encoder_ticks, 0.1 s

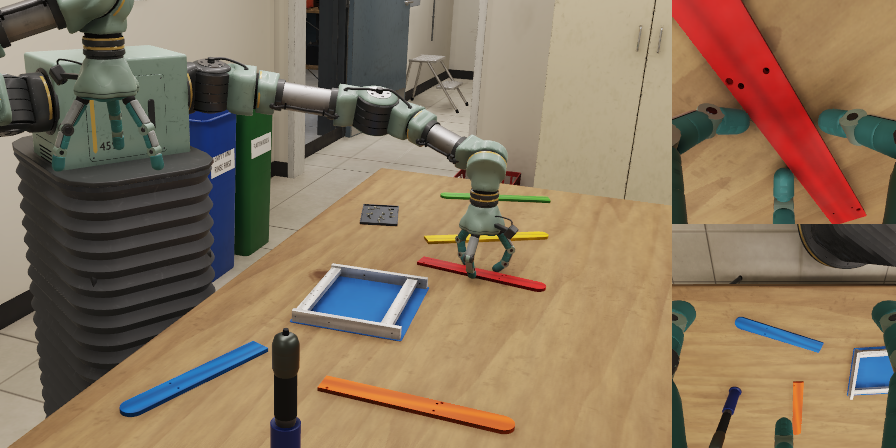R joints 112 36 -79 106 -117 137 114, 422 -162 1112, 0 0 -100, 0 100 0, 142, tips 0 -82 147, 71 41 147, -71 41 147. L joints 80 57 -98 45 -108 87 -106, 522 598 771, 0 1 -100, 38 -93 -1, 59, tips 0 38 139, 33 -19 139, -33 -19 139. Torso joints 305. Base. Camera 1537 -607 1421, -74 59 -34, 62 79 2
3327,2462,1153,3258,720,3609,3342,142,0,-82,147,71,41,147,-71,41,147,2953,2695,927,2556,824,3037,844,59,0,38,139,33,-19,139,-33,-19,139,305,0,0,2048

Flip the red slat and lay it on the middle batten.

3327,2462,1153,3258,720,3609,3342,142,0,-82,147,71,41,147,-71,41,147,2945,2688,930,2543,829,3031,839,55,0,35,137,30,-18,137,-30,-17,137,305,0,0,2048
